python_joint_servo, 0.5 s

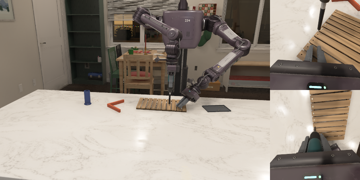R joints 101 12 -120 76 -65 17 65, 546 -67 931, 0 0 -100, -100 0 0, 33. L joints 55 36 -101 84 -6 -4 -119, 520 -6 789, 38 -67 -63, -87 -50 0, 12. Torso joints 776. Base. Camera 1772 -85 1273, -94 -15 -30, -16 99 0
right.servo_j([1.758, 0.208, -2.096, 1.324, -1.137, 0.290, 1.135])
right.gripper.move(0.033)
left.servo_j([0.955, 0.622, -1.758, 1.472, -0.112, -0.062, -2.085])
left.gripper.move(0.012)
torso.move(0.776)
base.move(0.000, 0.000, 0.000)

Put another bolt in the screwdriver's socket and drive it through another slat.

right.servo_j([1.746, 0.202, -2.100, 1.308, -1.130, 0.288, 1.127])
right.gripper.move(0.000)
left.servo_j([0.953, 0.617, -1.760, 1.460, -0.115, -0.059, -2.084])
